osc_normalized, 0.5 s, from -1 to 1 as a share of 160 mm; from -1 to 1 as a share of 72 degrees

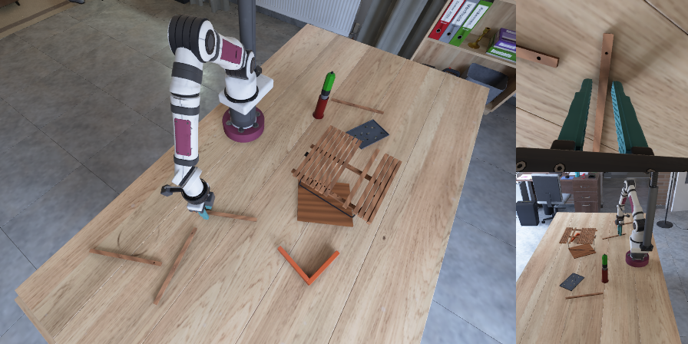R 128 -372 17, 0 0 -100, -44 90 0, 24. Camera 410 -489 725, -28 41 -87, 82 57 0

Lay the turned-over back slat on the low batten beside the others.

[0.004, -0.003, 0.043, 0.000, 0.000, 0.000, 0.81]
